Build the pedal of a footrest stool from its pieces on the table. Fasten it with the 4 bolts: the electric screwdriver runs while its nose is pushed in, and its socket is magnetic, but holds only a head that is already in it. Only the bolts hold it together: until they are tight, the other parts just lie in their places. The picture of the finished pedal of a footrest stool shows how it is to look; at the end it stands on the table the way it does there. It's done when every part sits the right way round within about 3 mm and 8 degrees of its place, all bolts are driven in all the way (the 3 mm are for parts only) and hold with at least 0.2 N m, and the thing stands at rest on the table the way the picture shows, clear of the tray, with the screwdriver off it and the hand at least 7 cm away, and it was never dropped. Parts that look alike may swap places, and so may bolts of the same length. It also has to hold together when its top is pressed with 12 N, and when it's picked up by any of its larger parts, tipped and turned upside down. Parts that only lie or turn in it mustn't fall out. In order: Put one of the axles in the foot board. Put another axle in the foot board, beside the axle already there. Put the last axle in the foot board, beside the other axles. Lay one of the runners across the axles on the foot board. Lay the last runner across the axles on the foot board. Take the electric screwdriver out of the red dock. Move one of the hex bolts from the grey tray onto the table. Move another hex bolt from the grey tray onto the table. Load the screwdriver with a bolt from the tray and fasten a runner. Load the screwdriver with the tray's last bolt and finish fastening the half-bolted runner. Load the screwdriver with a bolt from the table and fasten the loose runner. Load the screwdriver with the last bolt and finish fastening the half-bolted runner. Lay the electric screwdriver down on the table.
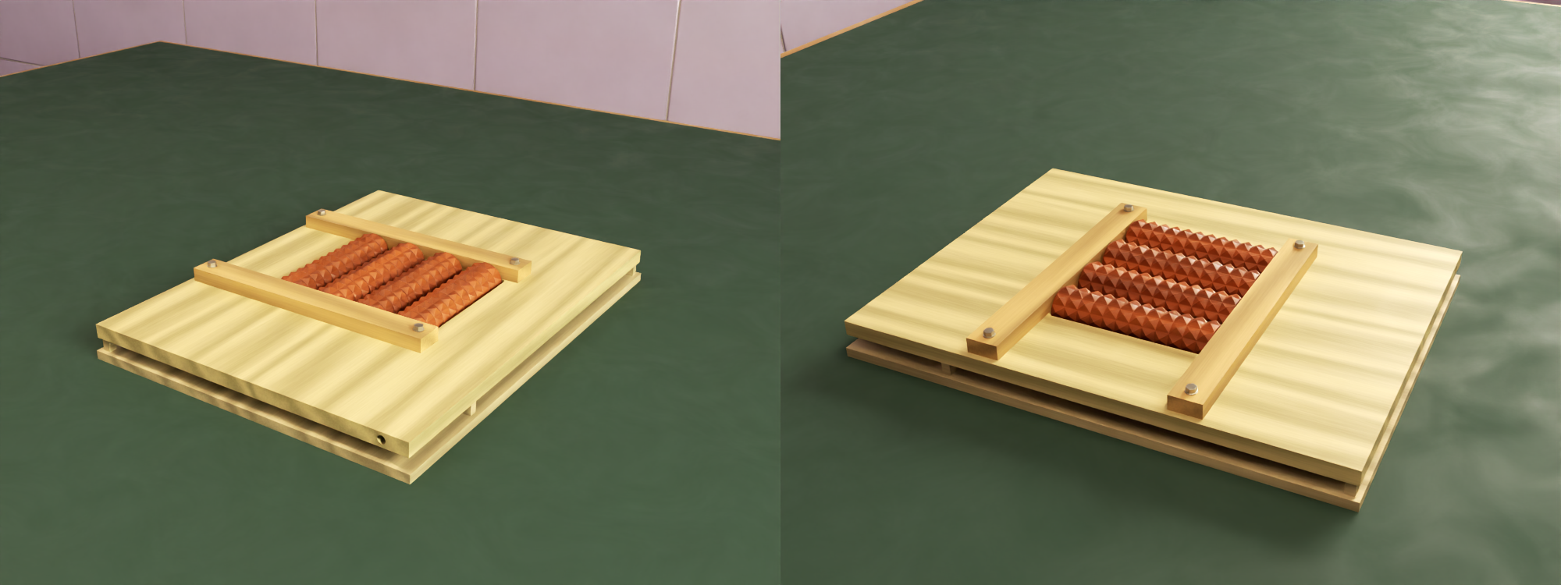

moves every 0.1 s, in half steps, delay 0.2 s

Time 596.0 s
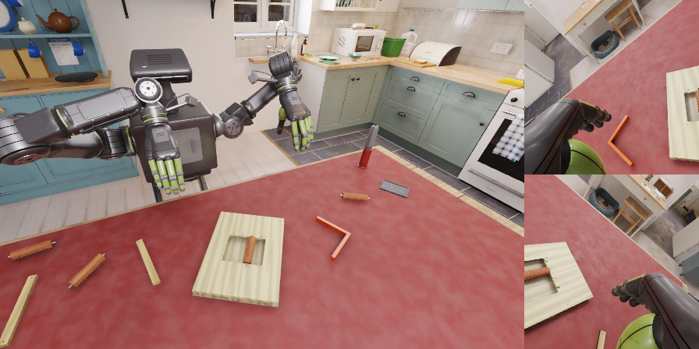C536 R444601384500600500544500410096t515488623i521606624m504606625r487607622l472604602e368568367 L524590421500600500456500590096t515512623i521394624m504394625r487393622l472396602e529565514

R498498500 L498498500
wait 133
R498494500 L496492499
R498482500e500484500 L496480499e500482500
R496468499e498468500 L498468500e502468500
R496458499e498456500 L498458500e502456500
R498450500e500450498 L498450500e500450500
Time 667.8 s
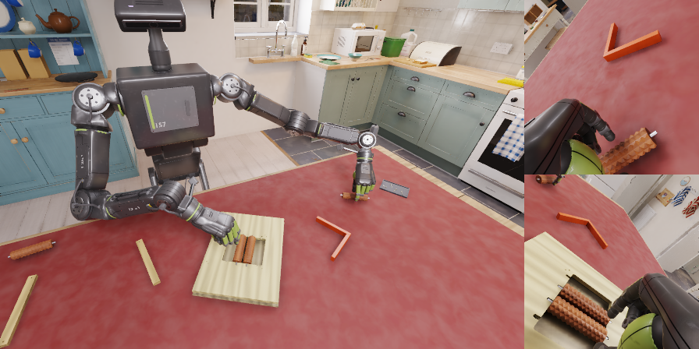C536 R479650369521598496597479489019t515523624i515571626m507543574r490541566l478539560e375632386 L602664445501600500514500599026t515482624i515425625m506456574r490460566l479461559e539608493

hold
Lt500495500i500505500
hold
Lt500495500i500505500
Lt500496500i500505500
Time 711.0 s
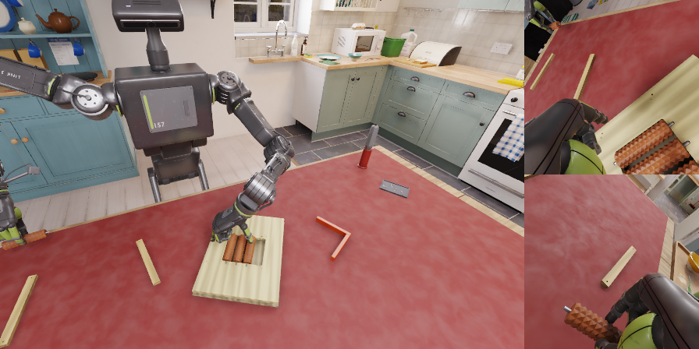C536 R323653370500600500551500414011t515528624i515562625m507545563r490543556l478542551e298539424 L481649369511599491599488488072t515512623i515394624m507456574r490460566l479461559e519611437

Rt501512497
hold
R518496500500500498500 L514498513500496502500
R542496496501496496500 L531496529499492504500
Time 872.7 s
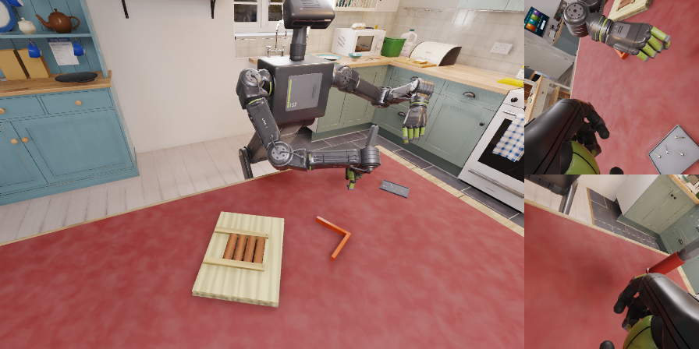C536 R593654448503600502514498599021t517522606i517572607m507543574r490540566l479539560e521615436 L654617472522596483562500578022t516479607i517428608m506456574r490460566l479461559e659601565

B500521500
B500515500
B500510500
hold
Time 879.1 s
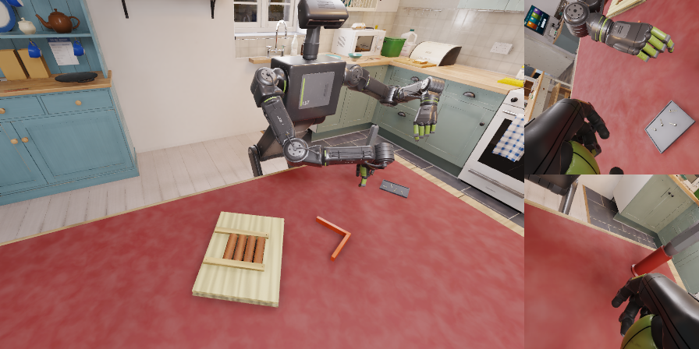C536 R608653455503600502514498599051t518507622i517593624m505553606r489541592l480536575e534615442 L668617479522596483562500578022t516479607i517428608m506456574r490460566l479461559e672601572

Rt498496499i502502500r499531501l495542498
Rt498498499m500506499r500514498l500518493
Ri500502500l501509496
hold
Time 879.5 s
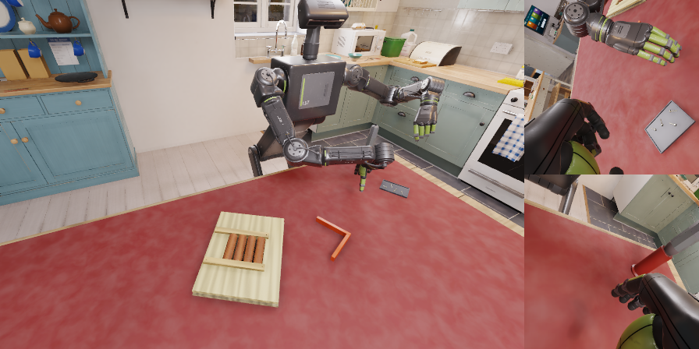C536 R608653455503600502514498599096t516489623i521605625m504605625r488603623l471599605e534615442 L668617479522596483562500578022t516479607i517428608m506456574r490460566l479461559e672601572

hold
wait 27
L500496502
R489492504507502495500e487500493 L513486509502496502500
R480488506516502491500e470502486 L527474516505490503500
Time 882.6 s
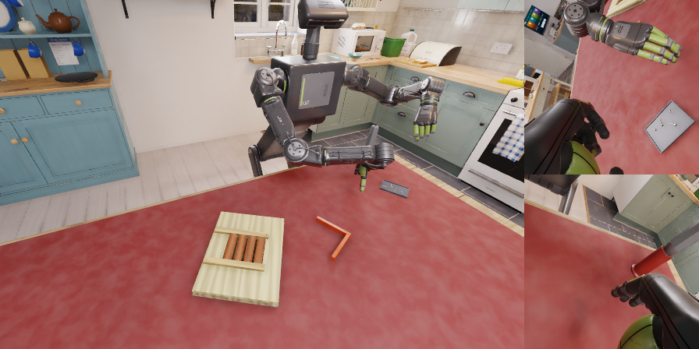C536 R608653455503600502514498599096t515488623i521604625m504606625r488606622l472605602e534615442 L668617479522596483562500578022t516479607i517428608m506456574r490460566l479461559e672601572

R472484509525504489500 L533466517507488504500
R469480510529506487500 L533466517505490503500
R467480512531506486500 L526472515504492503500
R465480511532504484500 L516482511504494503500
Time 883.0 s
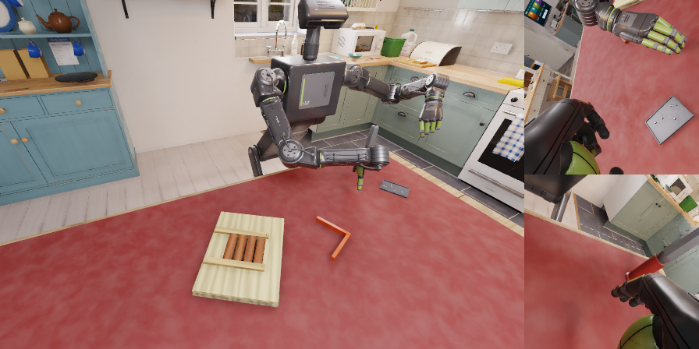C536 R604651456509599512516486598096t515488623i521604625m504606625r488606622l472605602e528616441 L674612482520597487557499582022t516479607i517428608m506456574r490460566l479461559e673597572

R465480511532504484500 L507490505
R465482511531506486500
R465484513533506486500
R467482514534504484500 L498498502
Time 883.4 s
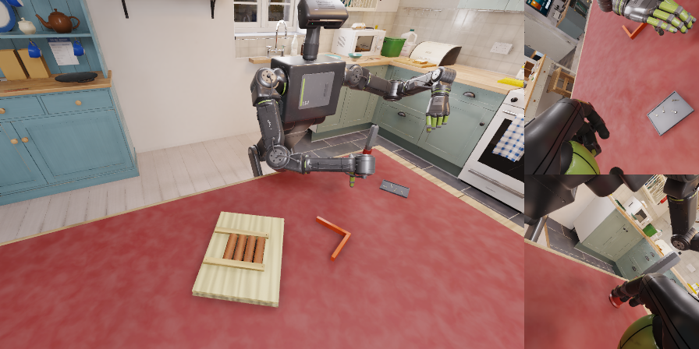C536 R598647460521591535516462591096t515488623i521604625m504606625r488606622l472605602e518622443 L678608484519598490554498584022t516479607i517428608m506456574r490460566l479461559e674594573

R467482512532504484500
R467482512531506486500
R467484514531506486500e465522524
R466484516532506484500
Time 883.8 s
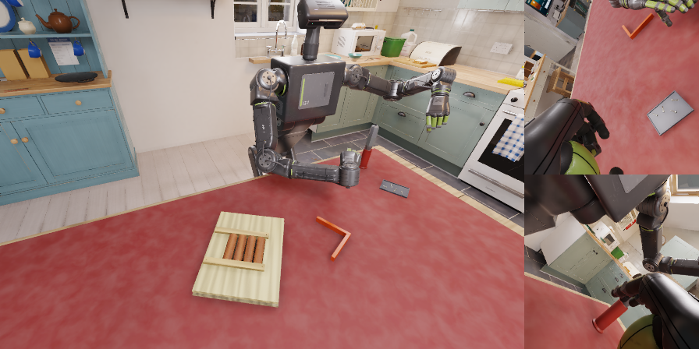C536 R591642463533577555514439578096t515488623i521604625m504606625r488606622l472605602e510629448 L678609484519598490554498584022t516479607i517428608m506456574r490460566l479461559e674594573

R467484514532506484500
R467482514531504486500
R467482514531504486500
R469484514531504486500
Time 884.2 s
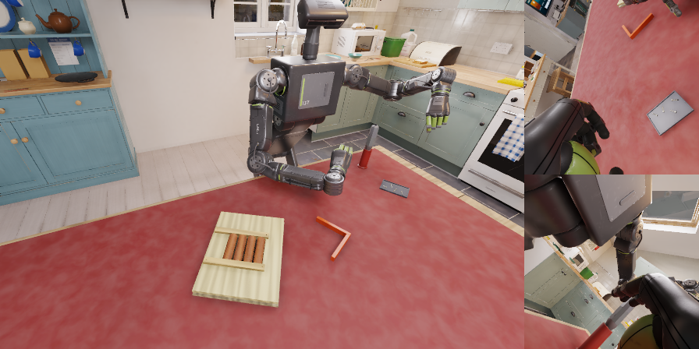C536 R585638466544557569509420560096t515488623i521604625m504606625r488606622l472605602e501634454 L678609484519598490554498584022t516479607i517428608m506456574r490460566l479461559e674594573

R477486514532506492500
R487486514531506500500
R502488513527504509500
R514490511525504519500
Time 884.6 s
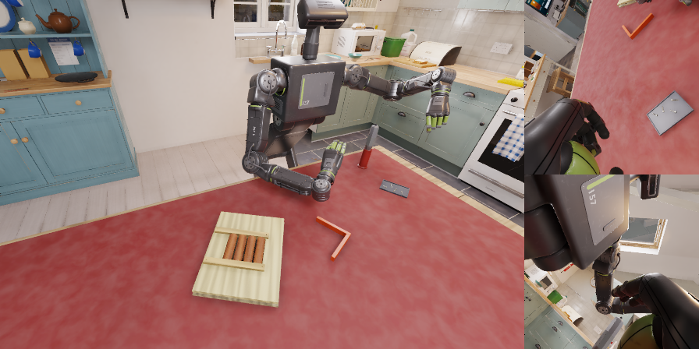C536 R579634469551535579503408539096t515488623i521604625m504606625r488606622l472605602e496639462 L678609484519598490554498584022t516479607i517428608m506456574r490460566l479461559e674594573

R520490512524506523500
R522490511524506525500
R524492511523506527500
R524490511524506525500
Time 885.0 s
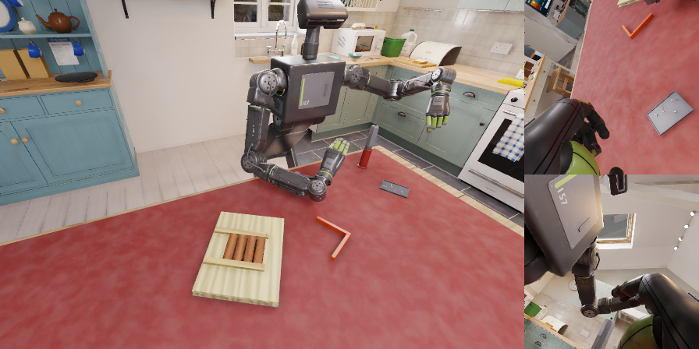C536 R582631472551525582516403520096t515488623i521604625m504606625r488606622l472605602e495641466 L679609484519598490554498584022t516479607i517428608m506456574r490460566l479461559e674594573

R525490509524506525500
R525490509523504527500
R525492509523504527500
R525490509524506525500
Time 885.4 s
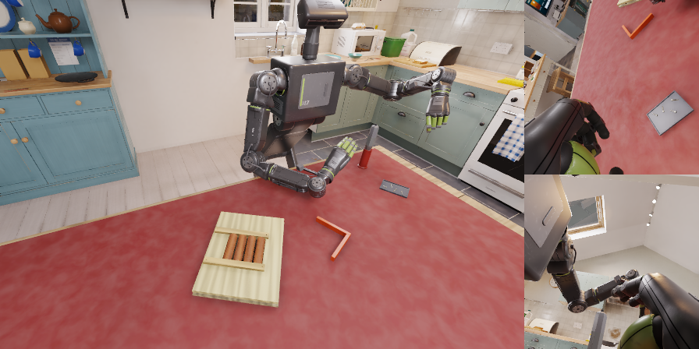C536 R587629474549520585536407501096t515488623i521604625m504606625r488606622l472605602e494643469 L678609484519598490554498584022t516479607i517428608m506456574r490460566l479461559e674594573

R523490509524506525500
R522490511524506525500
R524492511524506525500
R524492511523506527500
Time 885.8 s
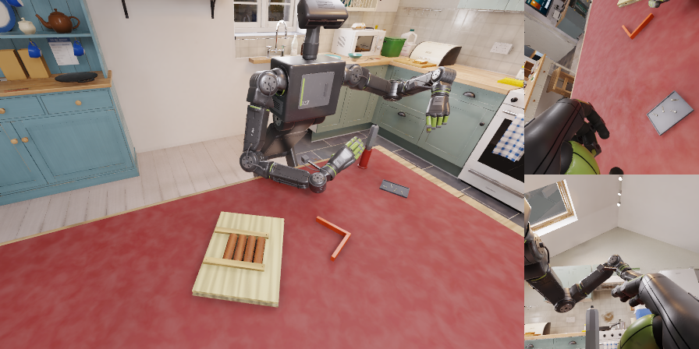C536 R593627476548515586554418484096t515488623i521604625m504606625r488606622l472605602e493643471 L678609484519598490554498584022t516479607i517428608m506456574r490460566l479461559e674594573

R522490511523506527500
R522490511524506525500
R522490511524506525500
R523492509522506525500
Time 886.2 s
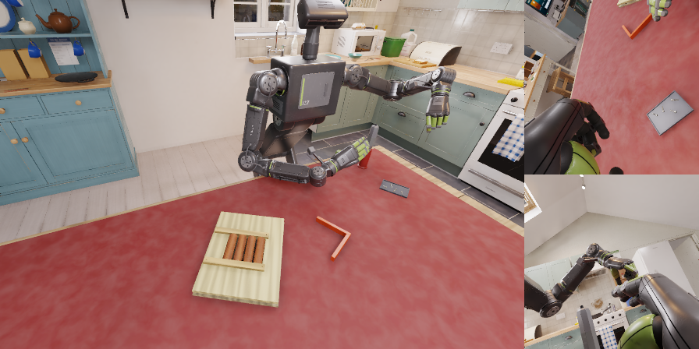C536 R599626479549509586569435468096t515488623i521604625m504606625r488606622l472605602e491643472 L678609484519598490554498584022t516479607i517428608m506456574r490460566l479461559e674594573

R523490509521506527500e491486472
R522490511523504527500 L498498500
R524490511523504527500
R524490513524506525500
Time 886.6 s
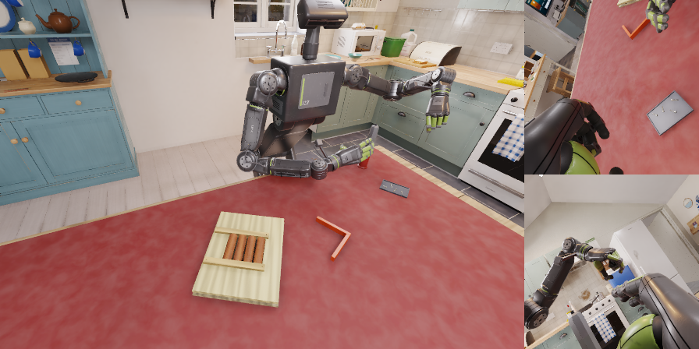C536 R605624481551504586578457455096t515488623i521604625m504606625r488606622l472605602e490642468 L678609484519598490554498584022t516479607i517428608m506456574r490460566l479461559e674594573

R522490511522506523500
R519490508518504520500
R513492505513504515500
R505496503508502510500
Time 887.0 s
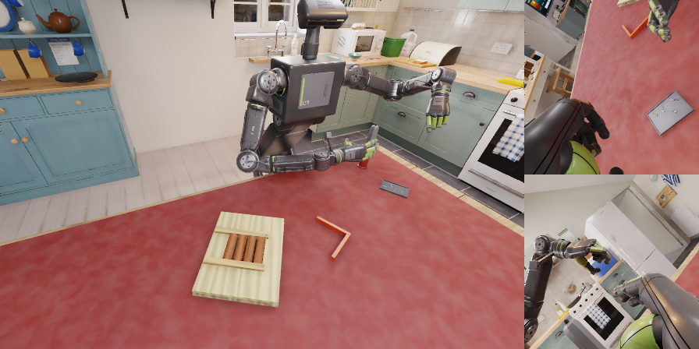C536 R610622483554500584582479447096t515488623i521604625m504606625r488606622l472605602e490637459 L679609484519598490554498584022t516479607i517428608m506456574r490460566l479461559e674594573

R502498502503500505500
hold
hold
hold
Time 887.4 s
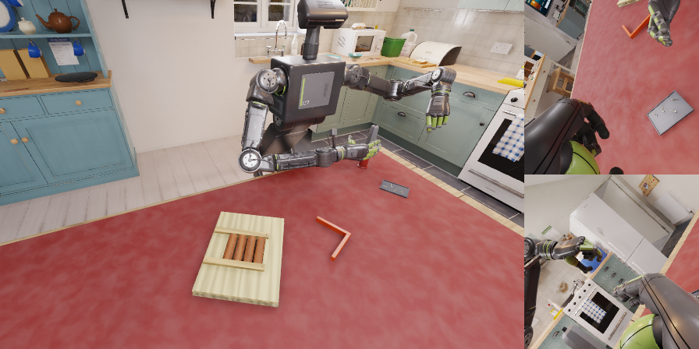C536 R613621484556498583583492444096t515488623i521604625m504606625r488606622l472605602e492631451 L679609484519598490554498584022t516479607i517428608m506456574r490460566l479461559e674594573

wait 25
R498498502
R506500511498500502500
R519504526497500504500
R531508541497500505500
R537512548495500507500
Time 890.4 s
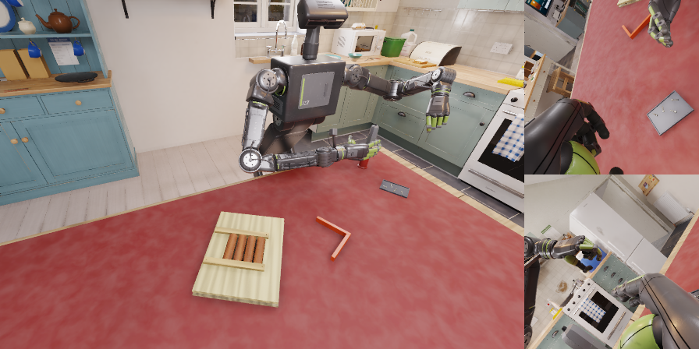C536 R614621485556499583583492445096t515488623i521604625m504606625r488606622l472605602e492630450 L678609484519598490554498584022t516479607i517428608m506456574r490460566l479461559e674594573

R541514549492500509500e580440445
R541514551492502509500
R540512555495502507500
R540510555495500503500
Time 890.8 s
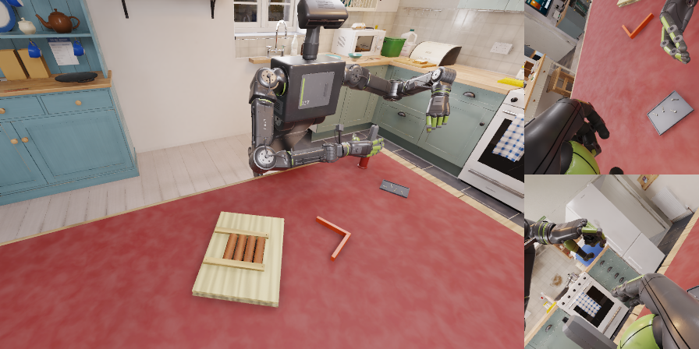C536 R623624495555505583583494445096t515488623i521604625m504606625r488606622l472605602e506621440 L679609484519598490554498584022t516479607i517428608m506456574r490460566l479461559e674594573

R538508554
R536506556498500502500
R532504553
R529502549
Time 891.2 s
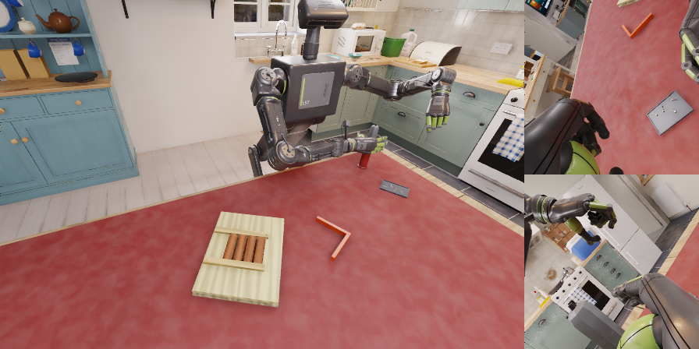C536 R632627506556509583583495445096t515488623i521604625m504606625r488606622l472605602e523617440 L679609484519598490554498584022t516479607i517428608m506456574r490460566l479461559e674594573

R523502539
R518502532
R511500525
R509498518
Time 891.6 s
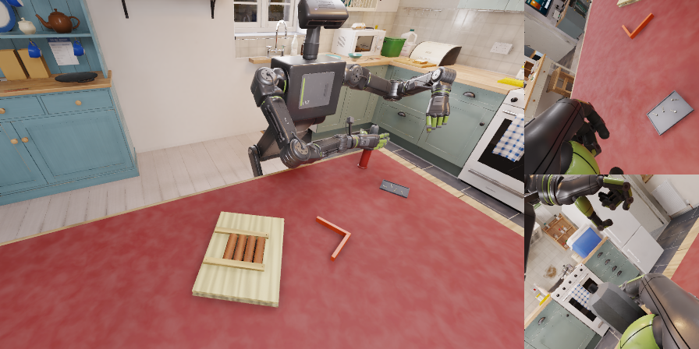C536 R638628516555510583583495445096t515488623i521604625m504606625r488606622l472605602e534617444 L679609484519598490554498584022t516479607i517428608m506456574r490460566l479461559e674594573

R506500513e507512516
R504500511
hold
hold
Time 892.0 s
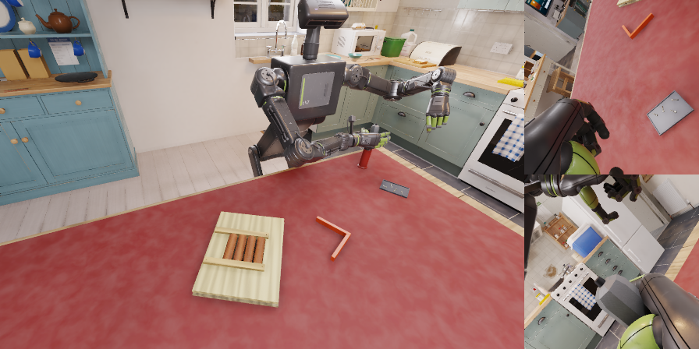C536 R642629521556510582583495444096t515488623i521604625m504606625r488606622l472605602e537618448 L679609484519598490554498584022t516479607i517428608m506456574r490460566l479461559e674594573

hold
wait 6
Rm500497500
Ri498502499m500481498r500487501l500496502
Ri496502499m500453483r500461494l501478507
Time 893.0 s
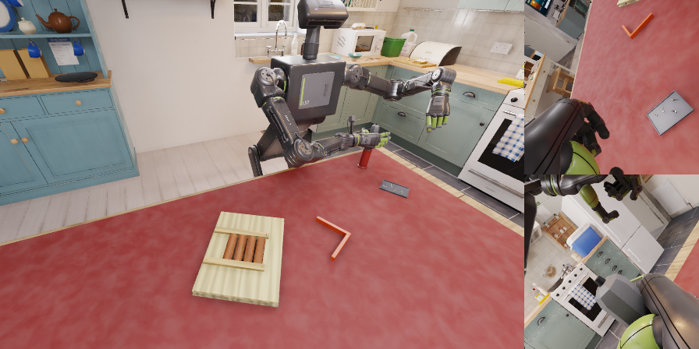C536 R642629521556510582583495444096t515488623i521604625m504606625r488606622l472605602e537619448 L678609484519598490554498584022t516479607i517428608m506456574r490460566l479461559e674594573

Ri495502499m501444460r501440468l506445495
Ri496502499m502461455r502450451l507439467
Rm502485468r502476453l505461454
Rr501495475
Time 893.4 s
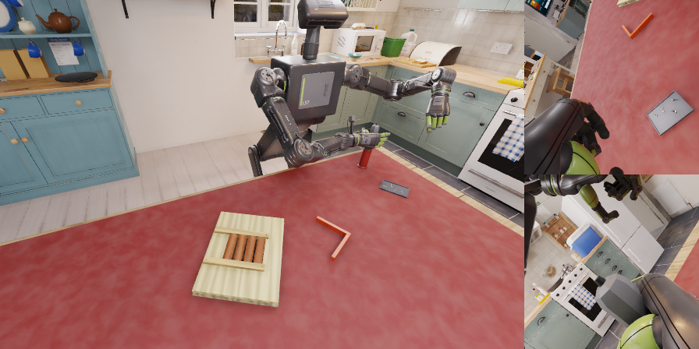C536 R642629521556510582583495444085t515488623i518604625m504570616r488578620l473590608e537619448 L678609484519598490554498584022t516479607i517428608m506456574r490460566l479461559e674594573

Rm500500495r501500488l500500484
R496498499m500500495r500503491l500504486
Rr500503490l500504483
Rr500504489l500506484
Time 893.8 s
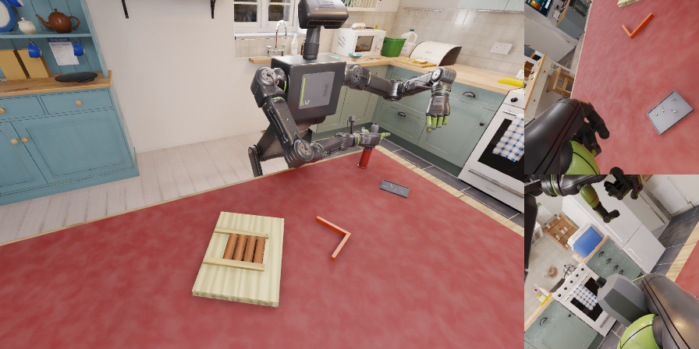C536 R642629522556508583583496444072t515488623i515606624m506543578r490538575l478536573e537620449 L679609484519598490554498584022t516479607i517428608m506456574r490460566l479461559e674594573

Rr500504488l500506482
Rt500504502i500498501m500501495r500504488
Rt500511502i500496502m500500497r500503491l500503486
Ri500496501l500503487
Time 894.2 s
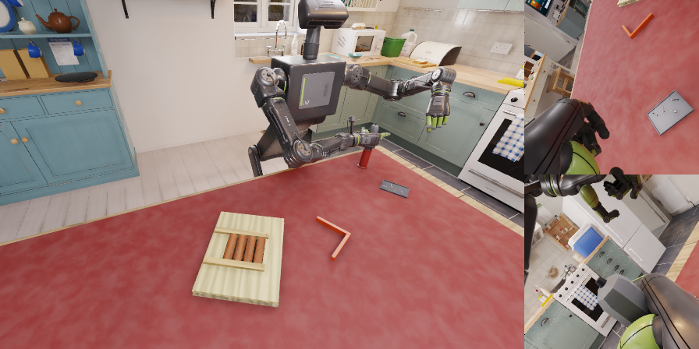C536 R642629522556508583583496445072t515488623i515606624m506543577r490538574l478536572e537620449 L679609484519598490554498584022t516479607i517428608m506456574r490460566l479461559e674594573

Rt500506500i500495501r500503492l501503488
Rt500503500i500496500
Rt500504500i500500499
Rt500505500i500502499
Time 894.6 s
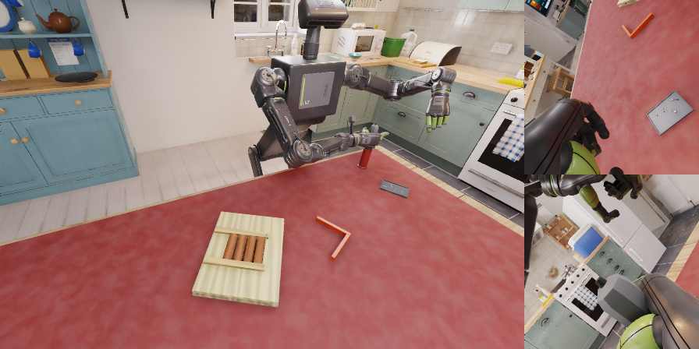C536 R642629522555508583583496445057t515498625i515598626m506543577r490538574l478536572e537620449 L679609484519598490554498584022t516479607i517428608m506456574r490460566l479461559e674594573

Ri500504498
Rt500504500
Rt500504500
Rt500504500i500509498
Rt500504500
Rt500504500
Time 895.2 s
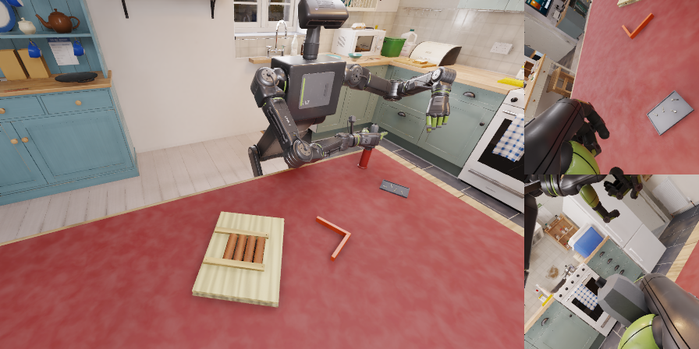C536 R642629522555508583583496445048t515506625i515593627m506543577r490538575l478536572e537620449 L679609484519598490554498584022t516479607i517428608m506456574r490460566l479461559e674594573

Rt500504500
Rt500504500
Rt500503500
Rt500503500
hold
